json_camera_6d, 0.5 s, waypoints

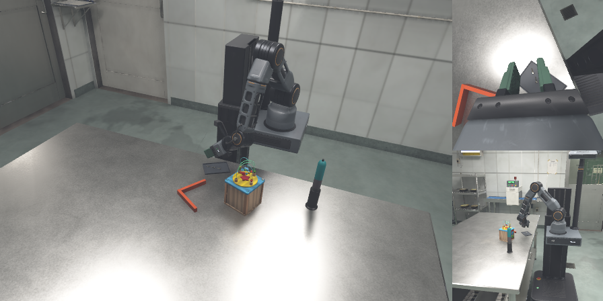R -66 5 1432, -70 28 66, 55 -38 74, 33. Base. Camera 872, 5 -84 -54
{"arm": {"position": [-0.066, 0.005, 1.432], "rotation": [-0.457, -0.882, -0.114, 0.549, -0.380, 0.744], "gripper": 0.033}, "base": [0.000, 0.000, 0.000]}

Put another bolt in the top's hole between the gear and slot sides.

{"arm": {"position": [-0.076, 0.042, 1.463], "rotation": [-0.473, -0.858, -0.200, 0.490, -0.445, 0.749], "gripper": 0.033}, "base": [0.000, 0.000, 0.000]}
